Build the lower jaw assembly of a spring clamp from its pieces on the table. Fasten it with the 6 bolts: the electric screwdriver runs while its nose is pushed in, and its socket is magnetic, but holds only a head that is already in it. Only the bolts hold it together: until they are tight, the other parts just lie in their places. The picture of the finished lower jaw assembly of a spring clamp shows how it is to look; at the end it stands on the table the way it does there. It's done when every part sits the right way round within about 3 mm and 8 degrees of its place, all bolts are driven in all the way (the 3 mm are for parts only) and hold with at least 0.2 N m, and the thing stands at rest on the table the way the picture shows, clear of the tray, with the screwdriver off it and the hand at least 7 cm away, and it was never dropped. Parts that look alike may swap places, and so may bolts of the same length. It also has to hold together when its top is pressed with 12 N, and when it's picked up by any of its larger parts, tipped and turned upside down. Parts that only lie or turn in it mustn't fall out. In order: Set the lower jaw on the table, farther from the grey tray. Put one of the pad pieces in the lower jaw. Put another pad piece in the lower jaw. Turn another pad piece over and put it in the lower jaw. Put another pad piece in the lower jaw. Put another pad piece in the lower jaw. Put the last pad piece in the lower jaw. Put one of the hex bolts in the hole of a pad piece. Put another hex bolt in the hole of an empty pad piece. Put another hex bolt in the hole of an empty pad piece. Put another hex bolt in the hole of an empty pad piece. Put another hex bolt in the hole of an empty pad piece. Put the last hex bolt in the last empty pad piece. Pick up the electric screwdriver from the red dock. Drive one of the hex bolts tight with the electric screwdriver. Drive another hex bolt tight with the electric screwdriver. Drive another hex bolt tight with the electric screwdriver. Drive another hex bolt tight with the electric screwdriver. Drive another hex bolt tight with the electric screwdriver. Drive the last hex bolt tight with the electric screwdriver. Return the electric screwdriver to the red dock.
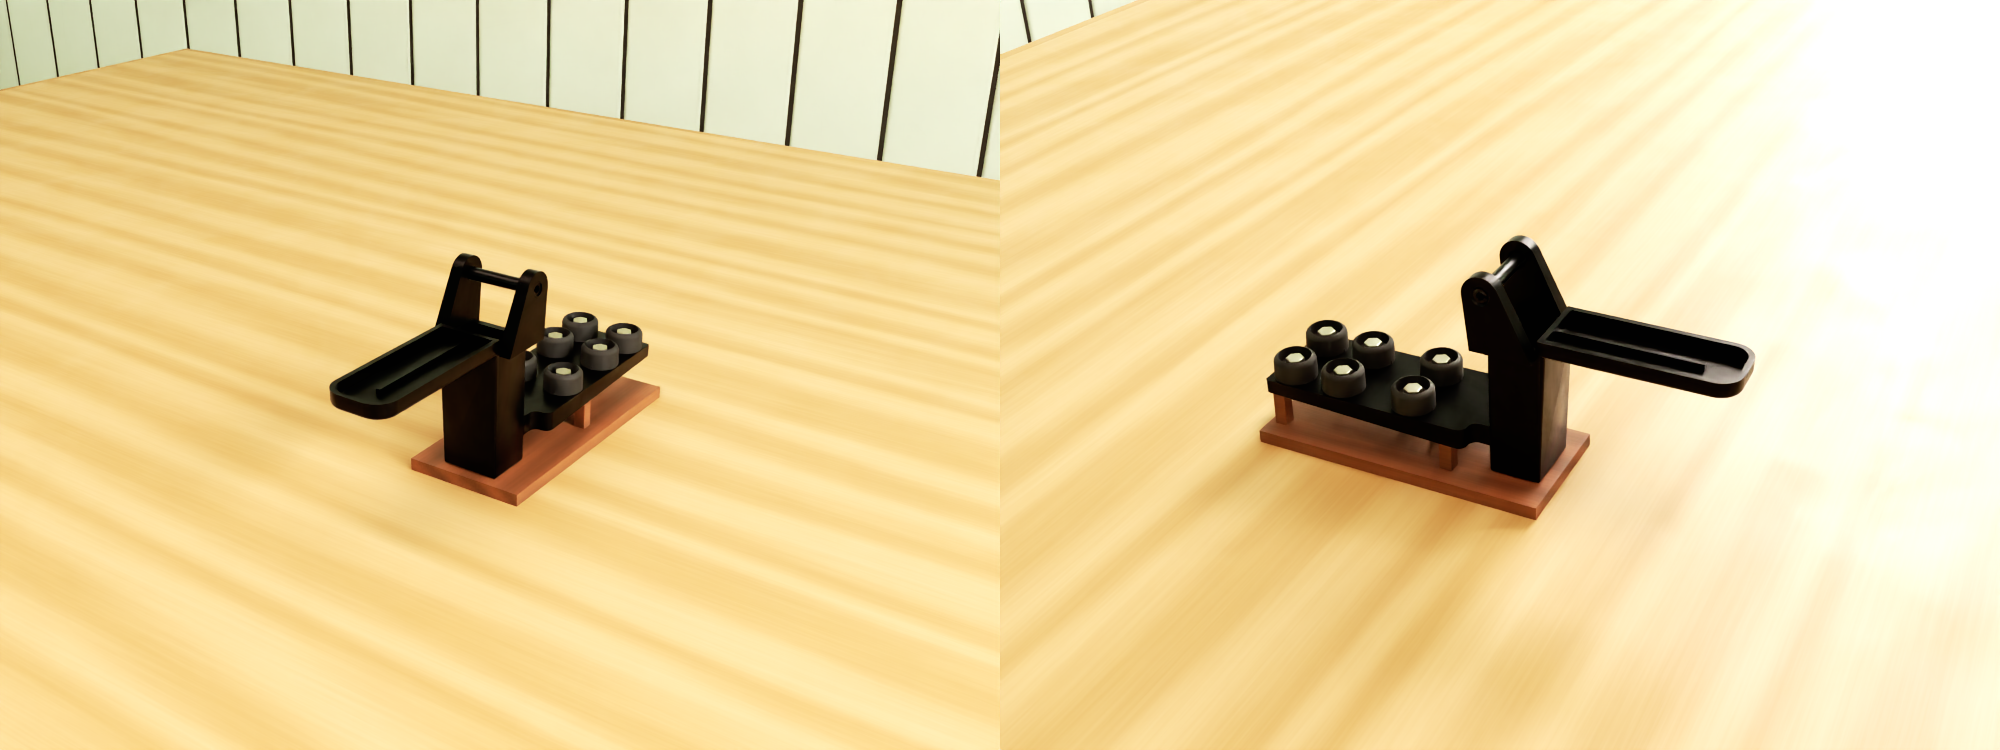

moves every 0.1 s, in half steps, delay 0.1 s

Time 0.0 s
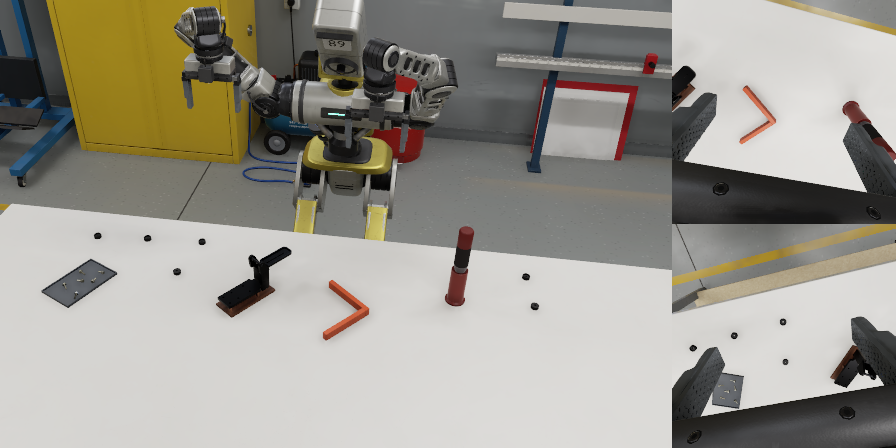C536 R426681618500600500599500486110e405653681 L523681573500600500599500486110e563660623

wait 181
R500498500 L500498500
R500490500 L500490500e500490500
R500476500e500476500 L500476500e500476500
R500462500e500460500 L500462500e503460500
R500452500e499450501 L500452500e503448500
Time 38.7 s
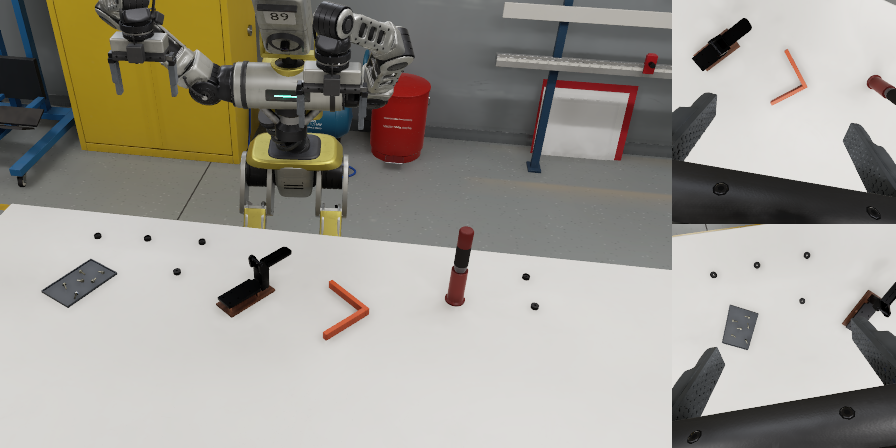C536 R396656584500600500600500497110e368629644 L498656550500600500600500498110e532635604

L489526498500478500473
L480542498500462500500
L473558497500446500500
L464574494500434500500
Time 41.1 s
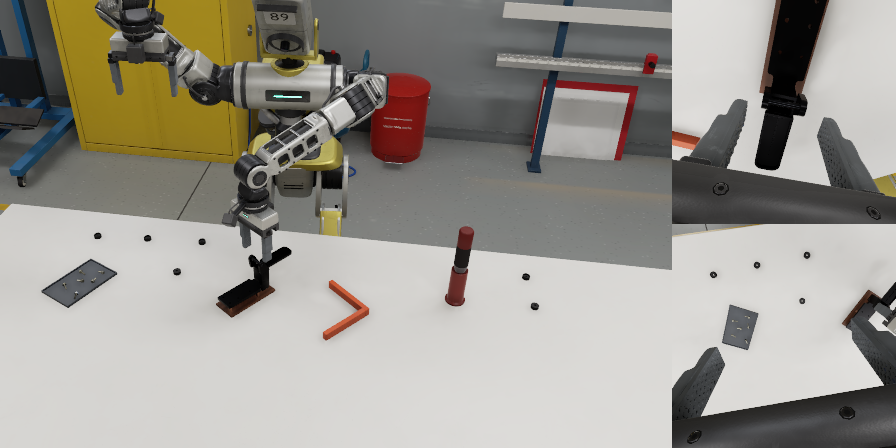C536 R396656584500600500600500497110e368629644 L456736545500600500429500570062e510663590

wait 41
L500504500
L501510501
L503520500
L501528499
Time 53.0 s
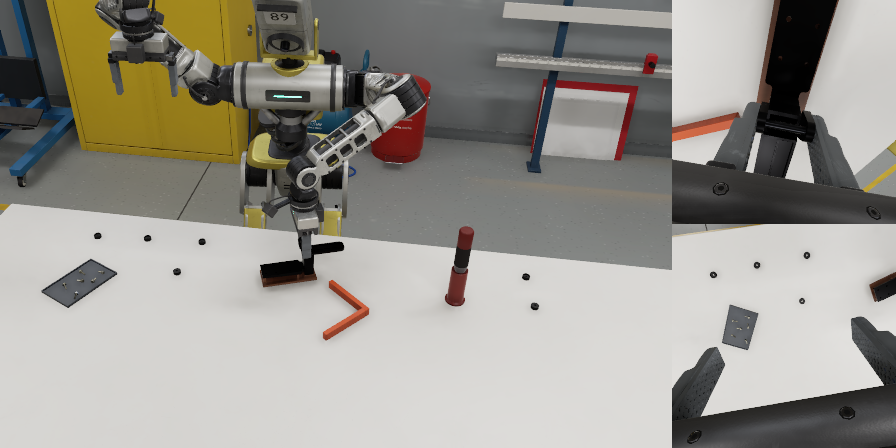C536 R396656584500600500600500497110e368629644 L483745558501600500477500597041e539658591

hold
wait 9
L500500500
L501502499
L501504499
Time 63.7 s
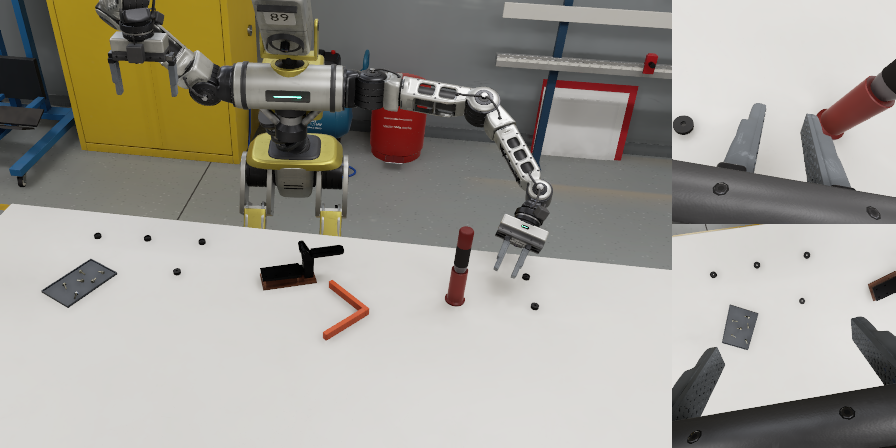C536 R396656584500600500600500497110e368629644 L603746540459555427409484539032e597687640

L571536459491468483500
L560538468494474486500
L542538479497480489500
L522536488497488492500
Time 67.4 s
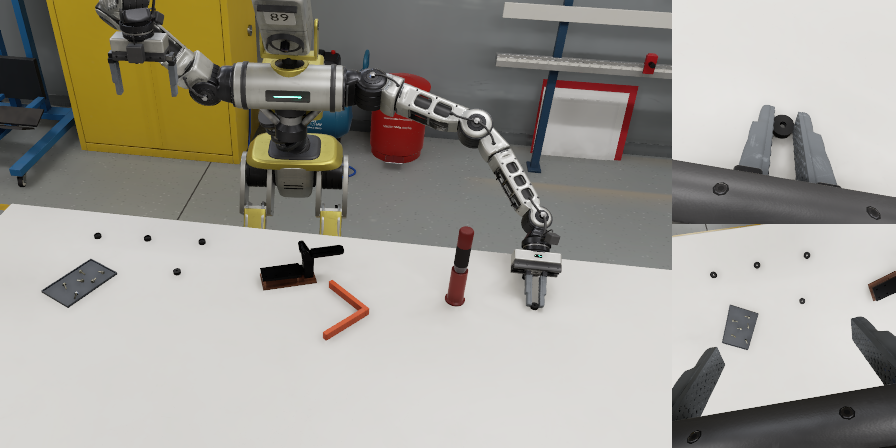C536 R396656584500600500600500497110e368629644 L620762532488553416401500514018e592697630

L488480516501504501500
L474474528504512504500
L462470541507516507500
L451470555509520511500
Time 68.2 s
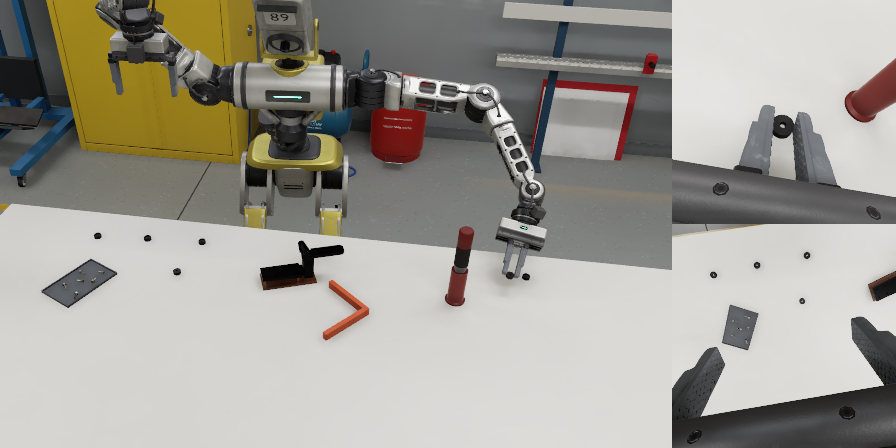C536 R396656584500600500600500497110e368629644 L605751549467559426406490533018e599687650

L434484573519532509500
L433484572521534506500
L432484570524536503500
L432484570527536501500
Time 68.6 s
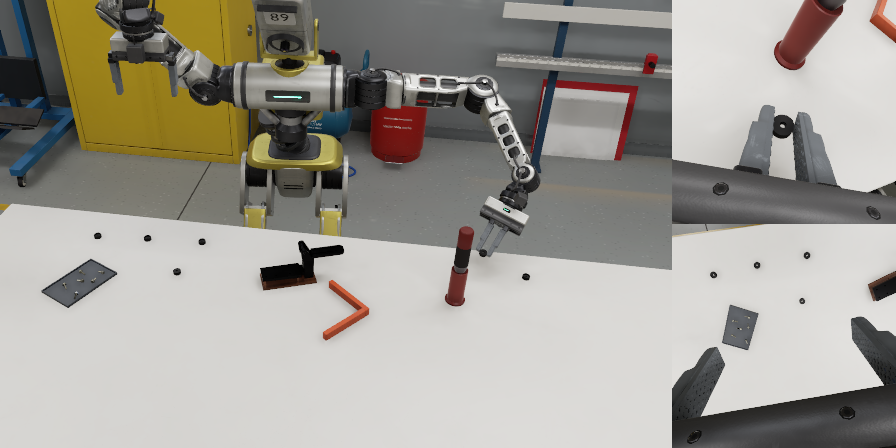C536 R396656584500600500600500497110e368629644 L591748566448565445418478552018e600686660

L430486569528536499500
L427490566530538495500
L426492562532540489500
L422494551533540482500
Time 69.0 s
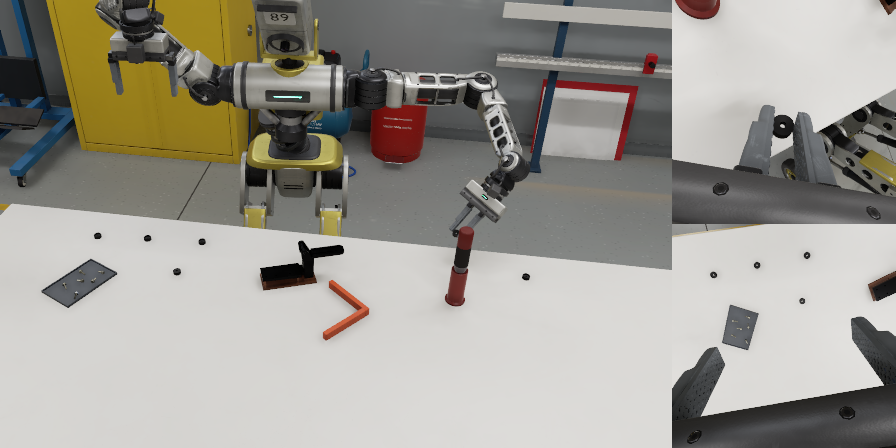C536 R396656584500600500600500497110e368629644 L576745581439575475433468567018e600685663

L419498537533540476500
L423508512532538469500
L429516488528536461500e485492379
Re499498501 L434524463524536451500e465484353
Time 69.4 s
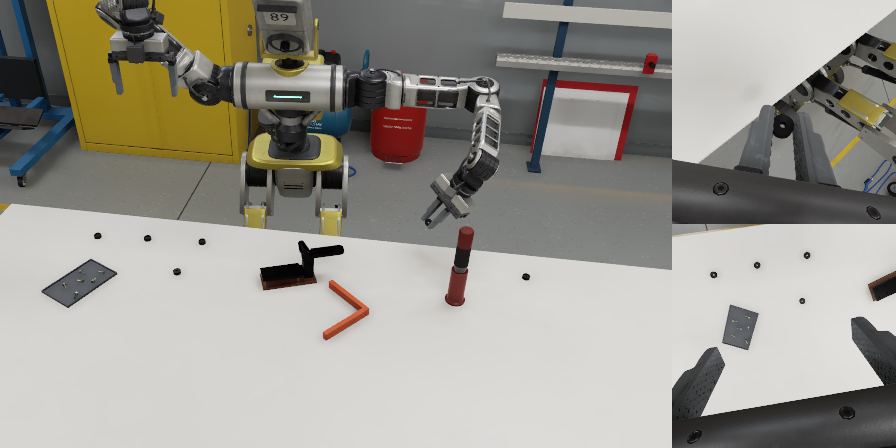C536 R396656584500600500600500497110e368629644 L559745589452587512448461576018e599685652

L439528443518534446500
L454532429509530437500
L464538425502528433500
L472542430495526435500
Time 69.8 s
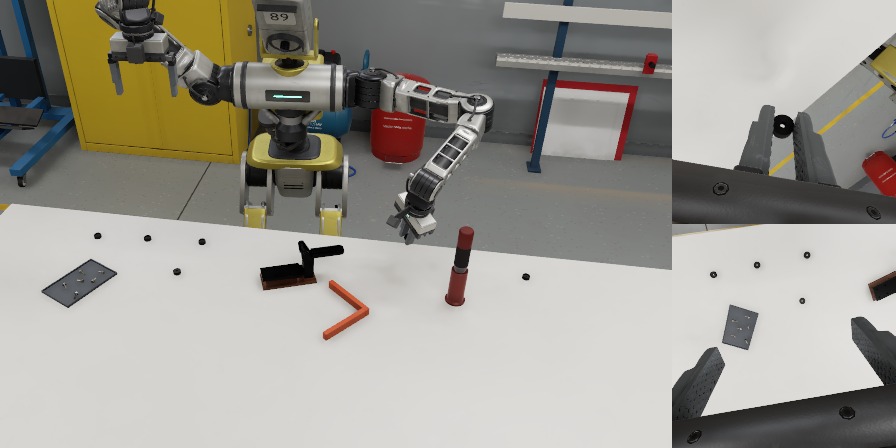C536 R396656584500600500600500497110e368629644 L546751577497595532453470583018e587683618

L475542441490522441500
L480536457489516457500
L488530472489512471500
L495522485492508485500
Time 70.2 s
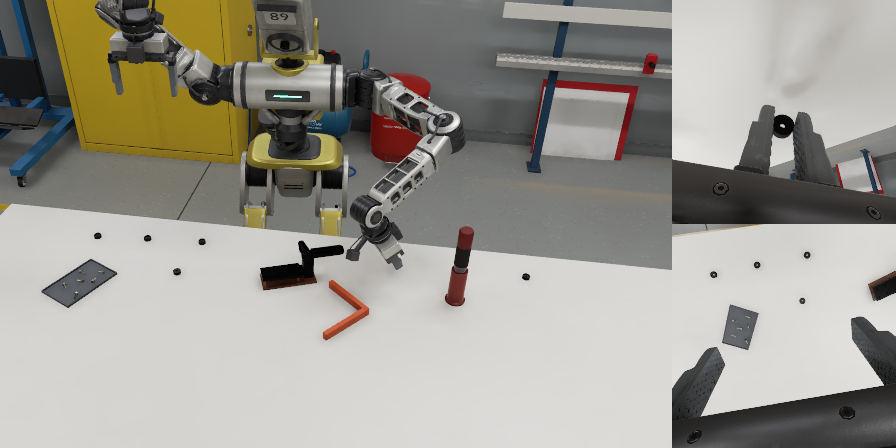C536 R396656584500600500600500497110e368628645 L540760564542587524460495591018e566684597

L498512493
L500506500500500500500
hold
hold
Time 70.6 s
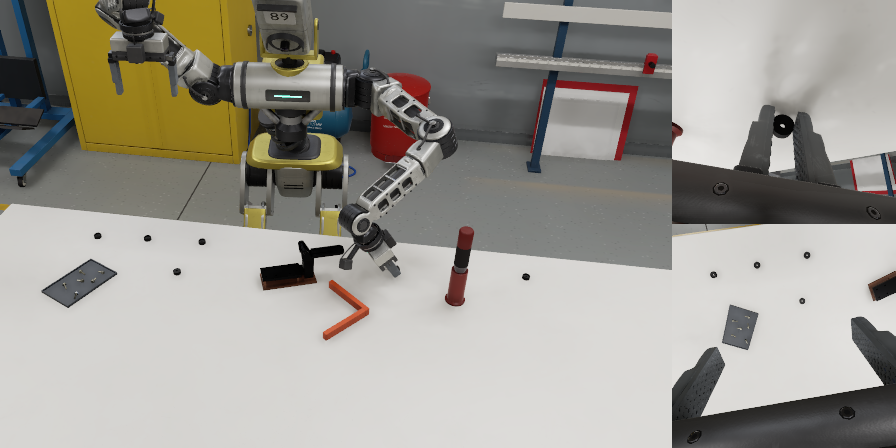C536 R396656584500600500600500497110e368628645 L540763562549585519462501593018e562686595

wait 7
L501502499
L503504497
L503506497501500499500
L501504499
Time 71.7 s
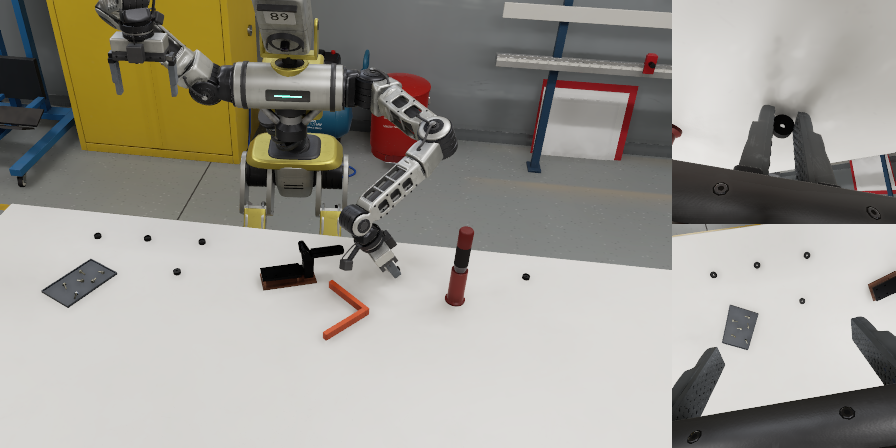C536 R396656584500600500600500497110e368628645 L540763562549585519462500593018e562686595

L500502500
hold
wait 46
L500502500500500500514
L500502500500500500510
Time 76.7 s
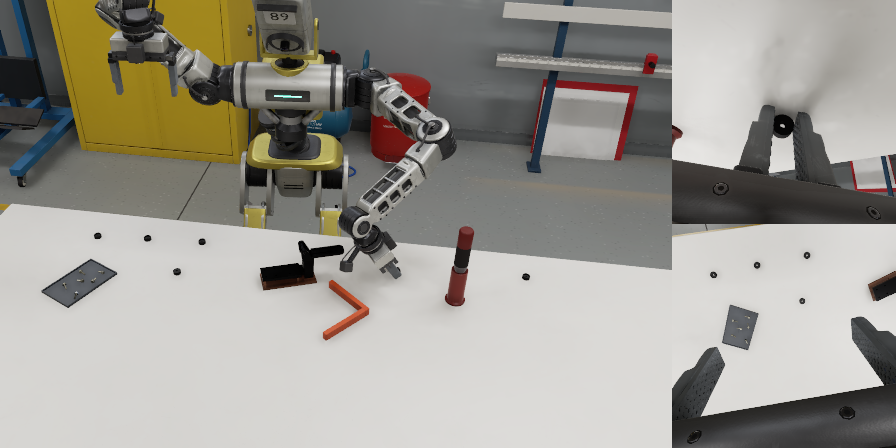C536 R396656584500600500600500497110e368628645 L540764562550584520462500593018e561687594

hold
hold
L500502500499500501500
L500500500499500504500
L501498499497500506500
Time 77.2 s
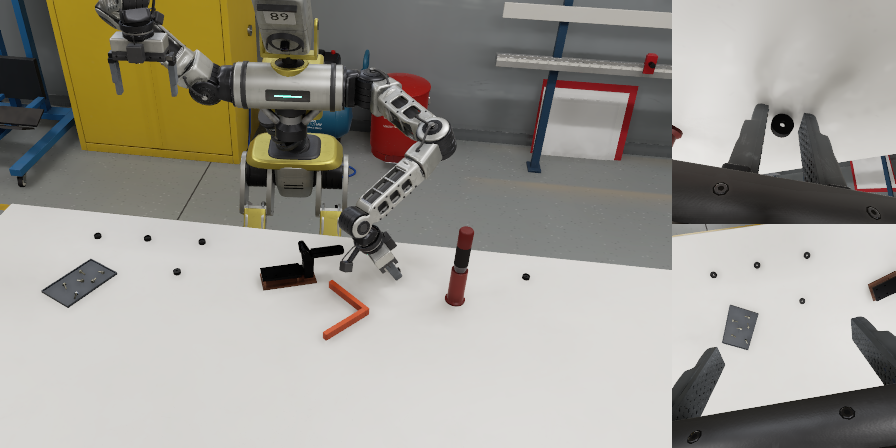C536 R396656584500600500600500497110e368628645 L540764562549585520462500593028e561687594

L500496500493500513500
L500496500489500523500
L500498500486500533500e556486539
L501498501484500540500
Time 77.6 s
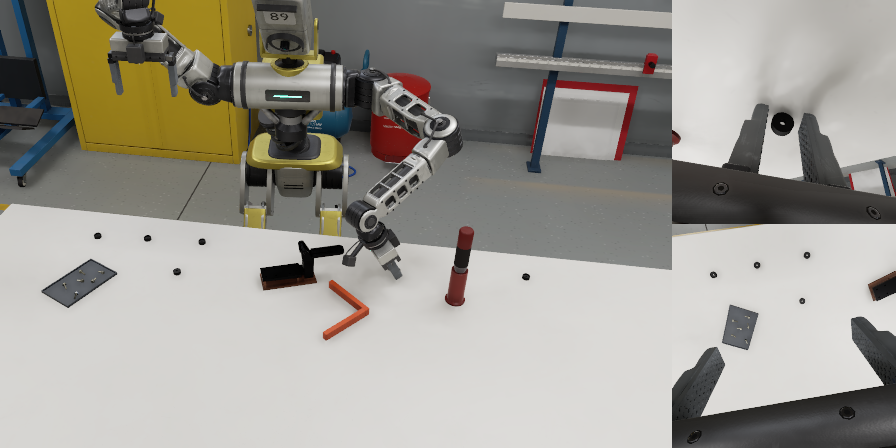C536 R396656584500600500600500497110e368628645 L540763562540590516463500593028e567686598

L501498501483500544500
L500500500482500546500
L500500500482500546500
L500500500482500546500
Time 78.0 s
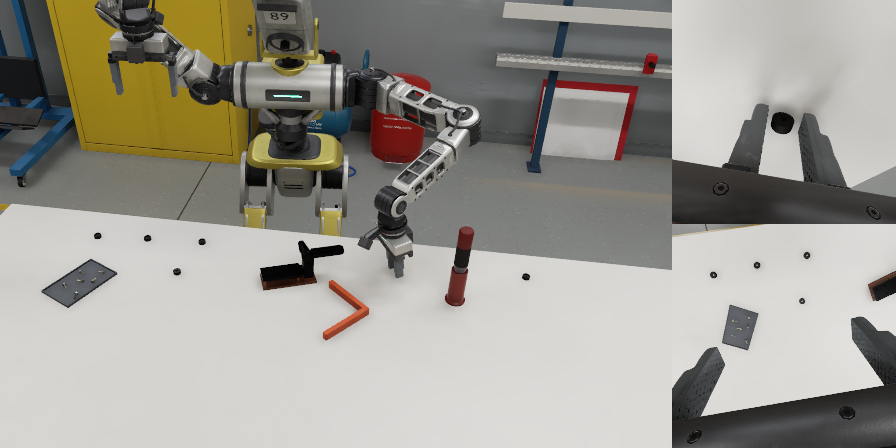C536 R396656584500600500600500497110e368628645 L540763562509600503463500593028e581685611

L501500501482500546500
L501500501482500546500
L501500501482500546500
L501500501482500546500
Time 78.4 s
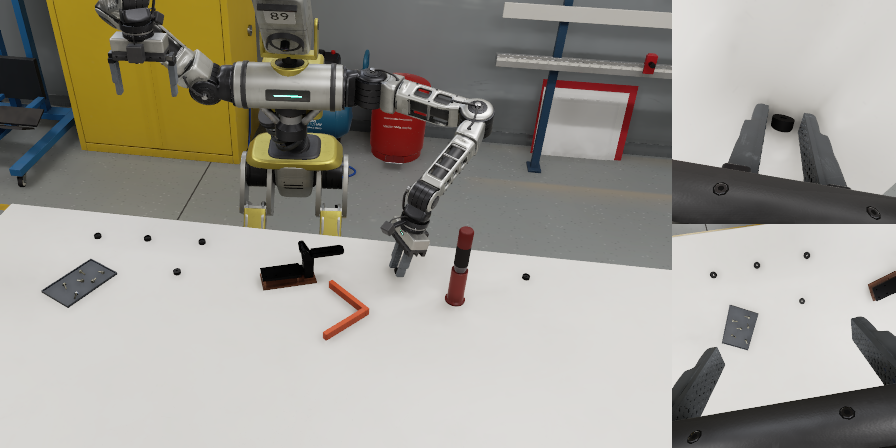C536 R396656584500600500600500497110e368628645 L540763562474596490463500593028e592688626

L500498500480500545500
L500498500480500545500
L503500500482500546500
L503500500482500543500
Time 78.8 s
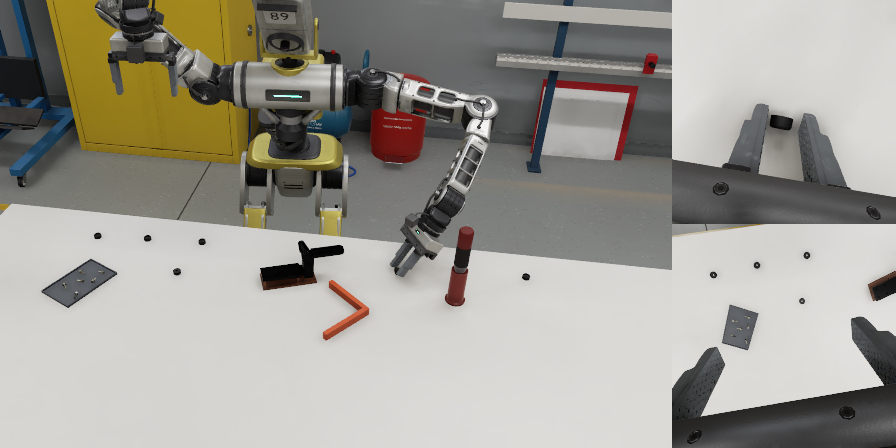C536 R396656584500600500600500497110e368628645 L540762562443579477463500593028e596691637

L501498499484500534500
L499498499488500527500
L499500499491500519500
L500502500496500510500
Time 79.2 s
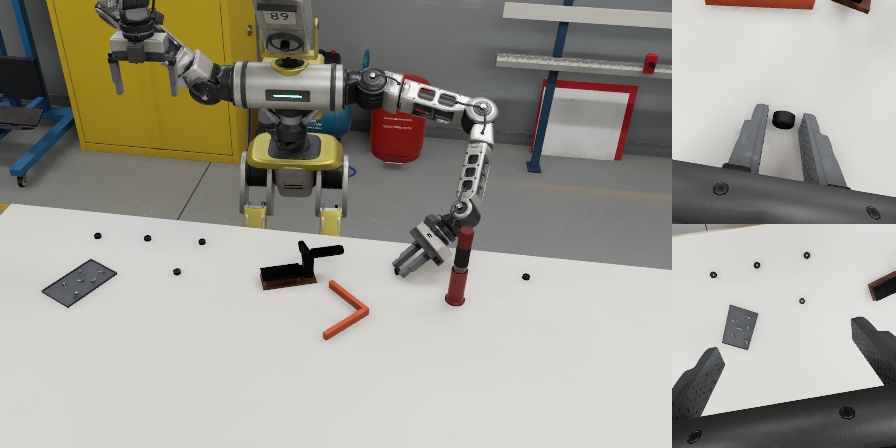C536 R396656584500600500600500497110e368628645 L541762562424557469463500593028e596694640

L499500501499500504500
hold
L500500500
hold
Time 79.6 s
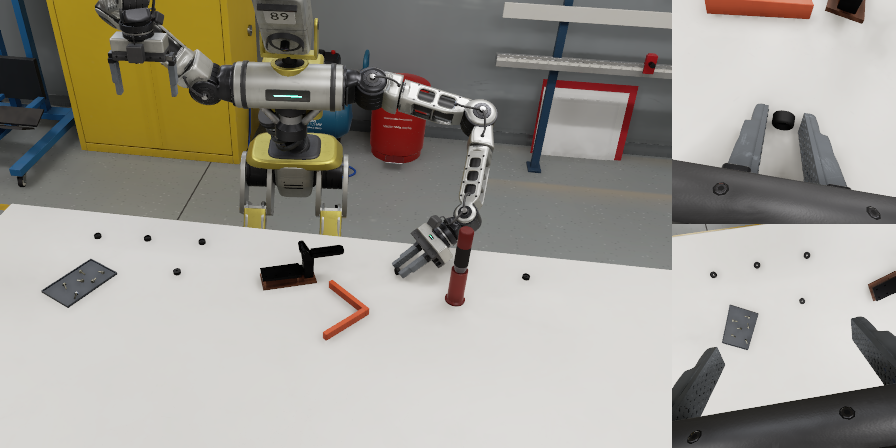C536 R396656584500600500600500497110e368628645 L541762562422553468462500593028e596695640

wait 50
L500500500500500500481
hold
hold
hold
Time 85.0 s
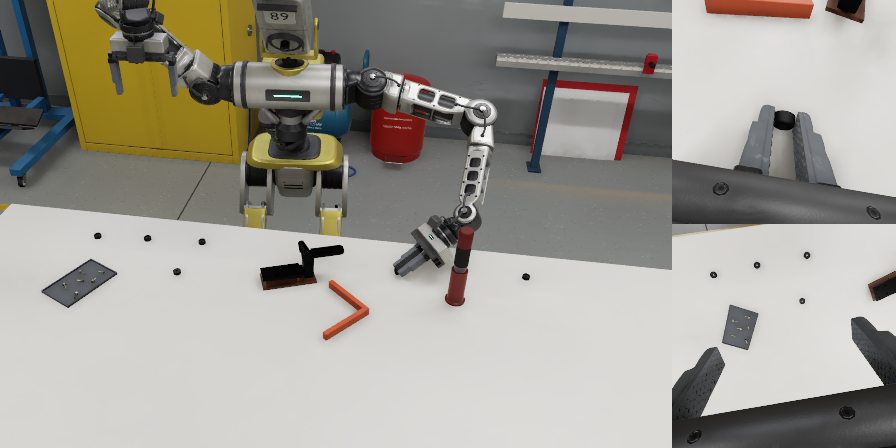C536 R396656584500600500600500497110e368628645 L541762562422553468462500593018e596695640

hold
L500494500
L499486499
L496470499504500498500
L492454500511498497500
L487436502521494492500
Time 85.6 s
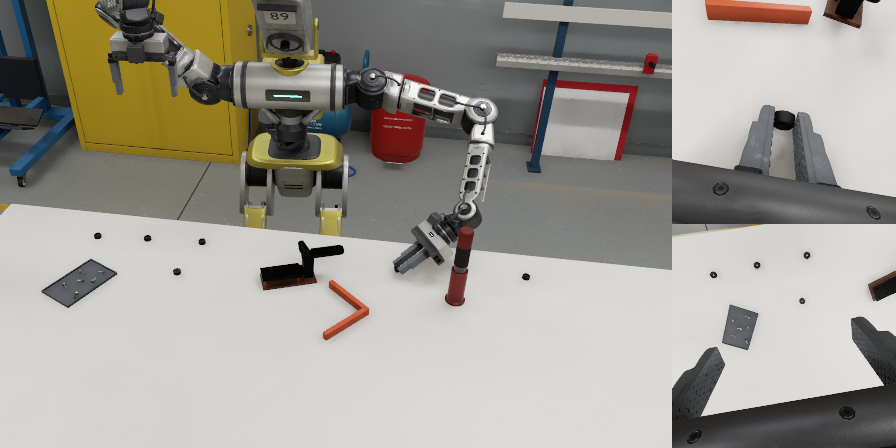C536 R396656584500600500600500497110e368628645 L541759562422554468462500593018e597694641

L483422501529494489500
L473418499535492486500
L465420500540488483500
L455420499542484482500e489474457
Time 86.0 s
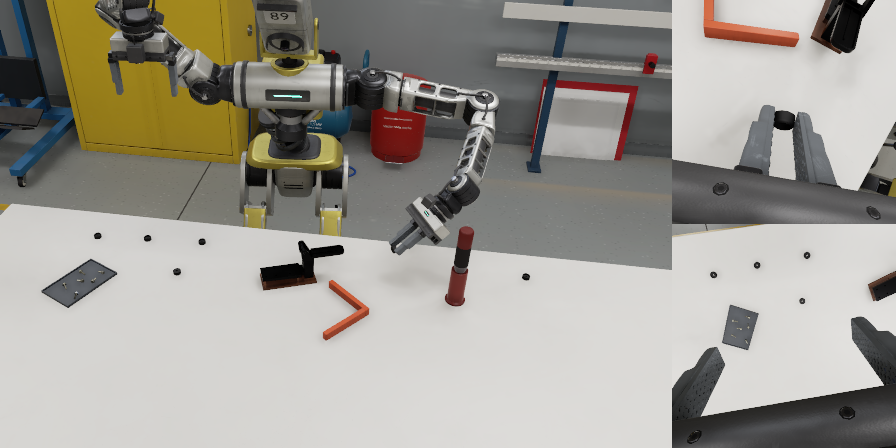C536 R396656584500600500600500497110e368628645 L537743562428566477457484589018e597689641

Re500502500 L445420498540484480500
L438424496539484479500e471468426
Re501504499 L432426497537482478500
L426432494536480476500e448450413
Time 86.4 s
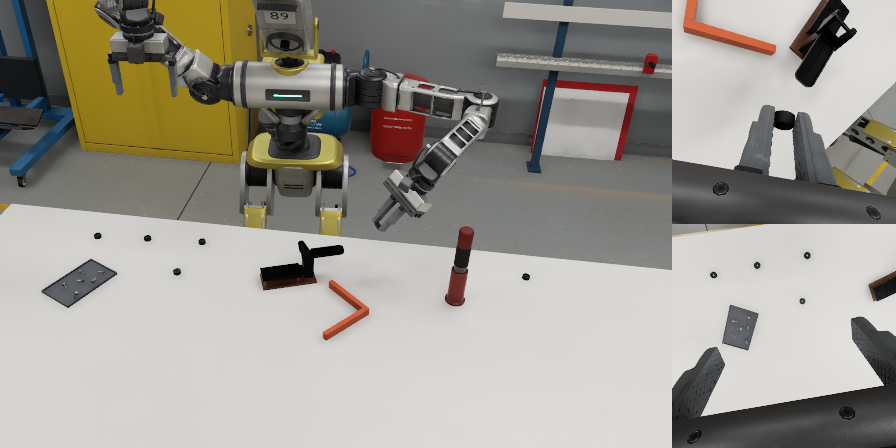C536 R396656584500600500600500497110e368628645 L525725562442581492443467576018e593683629

L421448494536480476500
L413462493533480473500
L408486493532478472500
L408508493529478472500
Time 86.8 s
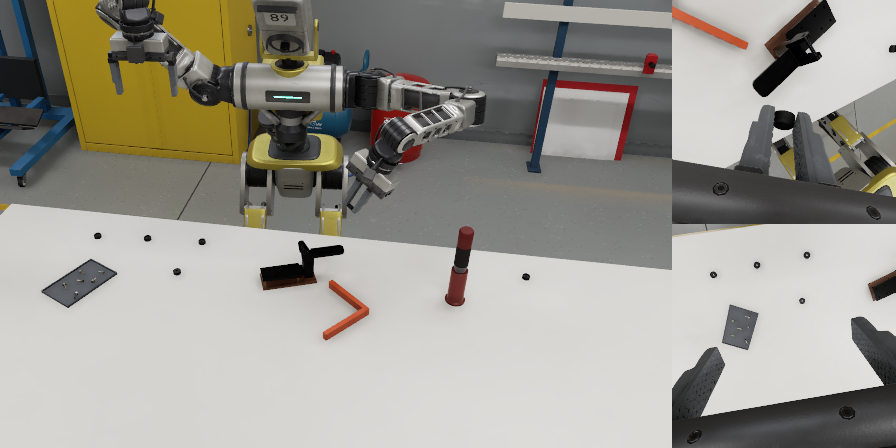C536 R396656584500600500600500497110e368629644 L507713560459591507426462556018e578672609

L409526494527478471500
L416542496524478468500
L425554495523478467500
L436568495523478467500
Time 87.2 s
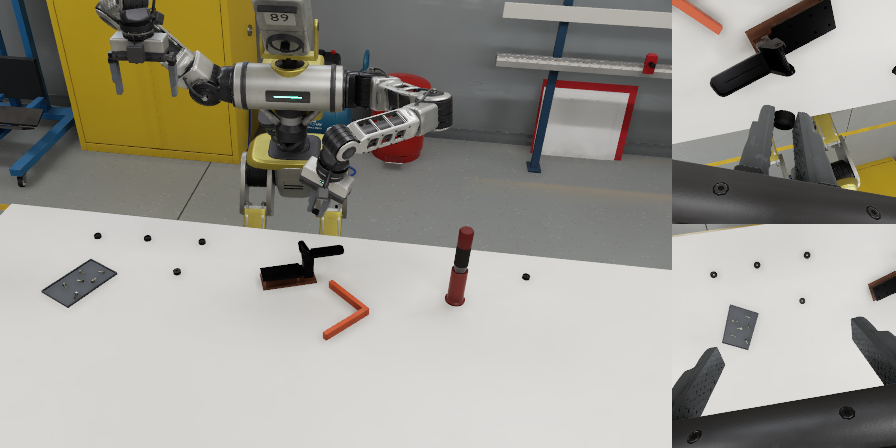C536 R396656584500600500600500497110e368629644 L488718559479595522410472535018e555668593

L446580493520478467500
L459584494515482470500
L470582497511486477500
L483574501507490484500
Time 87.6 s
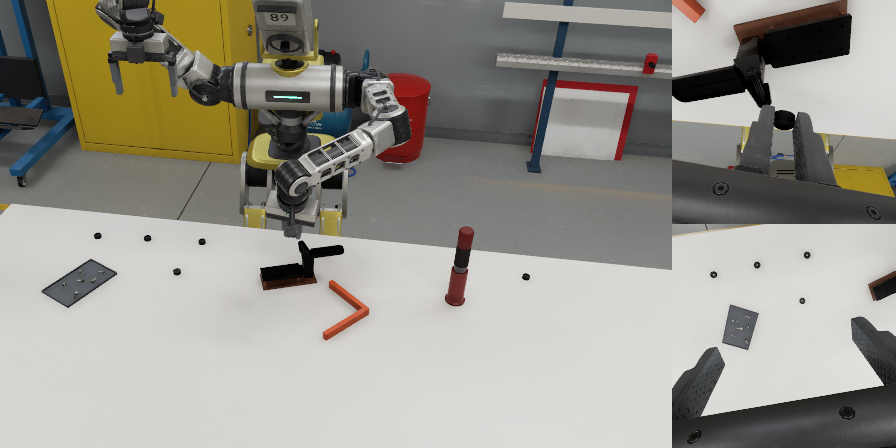C536 R396656584500600500600500497110e368629644 L476735558499594535402492517018e530675586

L493566502504494490500
L499554499e480524501
Re499496501 L499542499
L500524497e496512499
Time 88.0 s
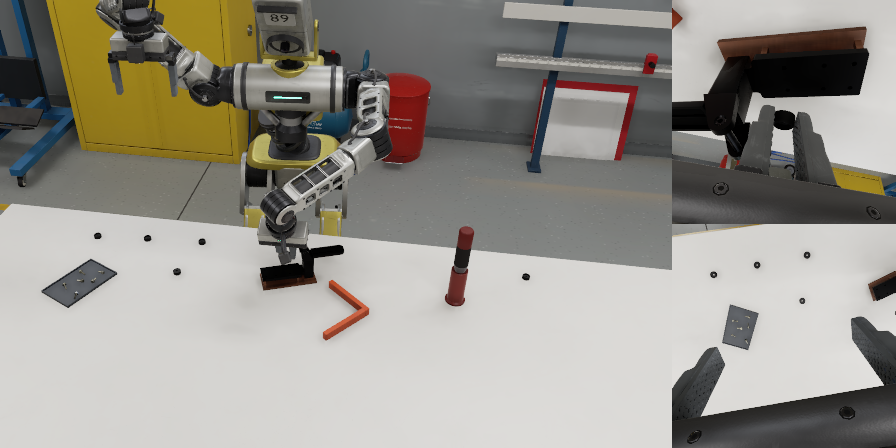C536 R396656584500600500600500497110e369630644 L473750558505592539401500511018e521683585

L500514500
L501510501
hold
hold
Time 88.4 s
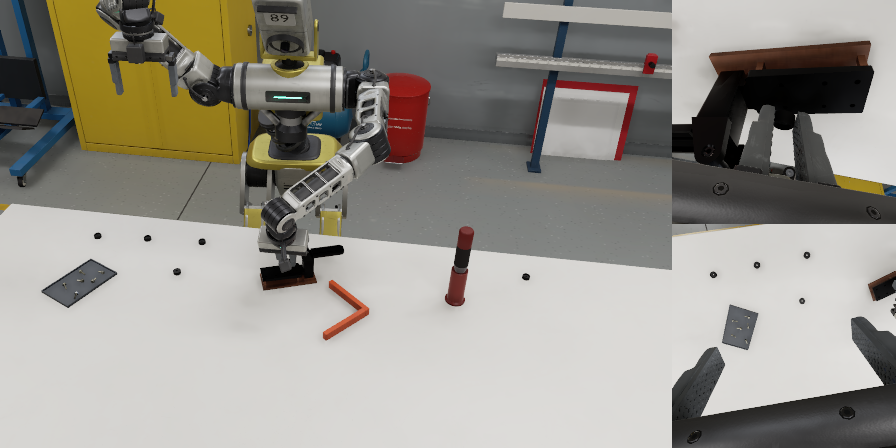C536 R396656584500600500600500497110e369629645 L473754558505592539401500511018e521685585

hold
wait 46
L501504501
L500506503503500500500
L500510503
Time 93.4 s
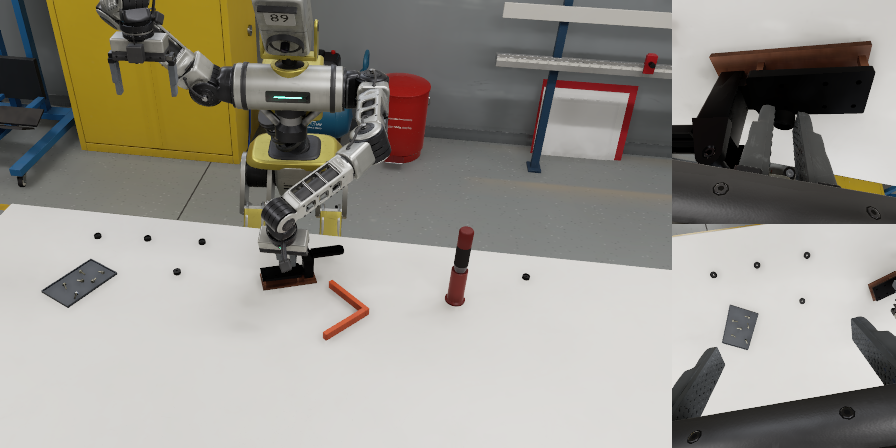C536 R396656584500600500600500497110e369629644 L473754558505592539401500511018e521685585

L499510501503500500500
L500510503
L500508503
hold
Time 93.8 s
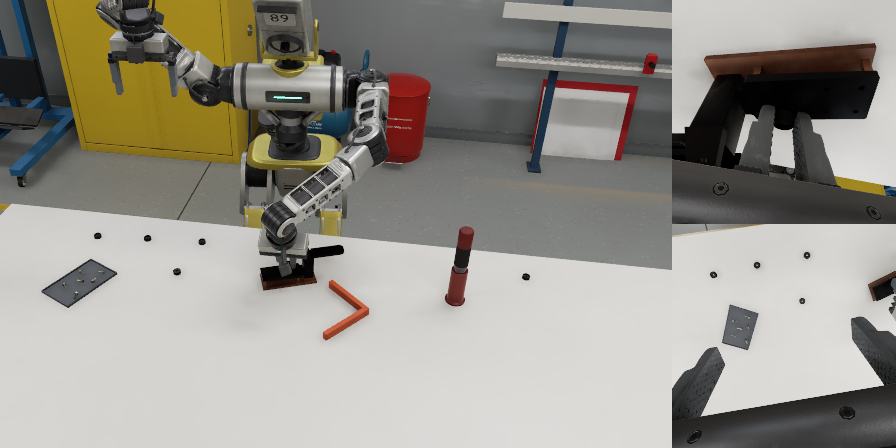C536 R396656584500600500600500497110e369629644 L473756559505591541401500511018e520687585

L500502500
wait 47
R496502499
R486510495500504500500
R470524491499510499500e476514499
